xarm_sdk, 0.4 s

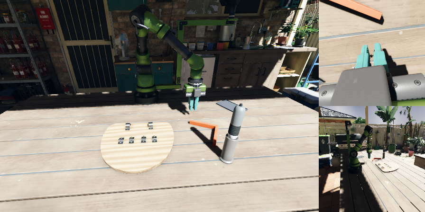R 259 240 63, 0 0 -100, 6 -100 0, 12. Camera 906 29 422, -88 5 -47, 7 100 -2
arm.set_servo_cartesian([259.0, 240.0, 63.2, -179.9, -0.3, 3.2])
arm.set_gripper_position(108)

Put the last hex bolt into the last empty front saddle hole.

arm.set_servo_cartesian([303.1, 151.9, 61.6, -180.2, -0.6, 24.5])
arm.set_gripper_position(91)
